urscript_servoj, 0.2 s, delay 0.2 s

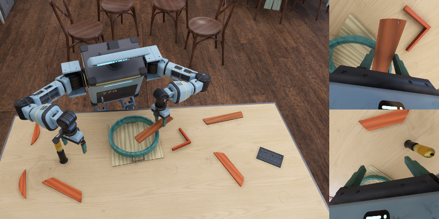R joints 131 56 -83 101 -81 105 -89, 505 -316 246, 0 0 -100, -71 -71 0, 110. L joints 113 51 -79 132 87 -96 16, 395 192 140, 5 -2 -100, 90 43 4, 52. Torso joints 359. Base. Camera 1538 -233 1495, -65 26 -71, 34 94 3
servoj([2.2895, 0.9734, -1.4499, 1.7580, -1.4129, 1.8247, -1.5487]) # right
rq_move(0) # right
servoj([1.9808, 0.8848, -1.3735, 2.3004, 1.5268, -1.6711, 0.2814]) # left
rq_move(135) # left
set_torso([0.359])
set_base([0.000, 0.000, 0.0000])

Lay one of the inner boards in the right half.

servoj([2.2883, 0.9740, -1.4502, 1.7593, -1.4131, 1.8234, -1.5482]) # right
servoj([1.9885, 0.7060, -1.4142, 2.3112, 1.4954, -1.6607, 0.1718]) # left
rq_move(159) # left
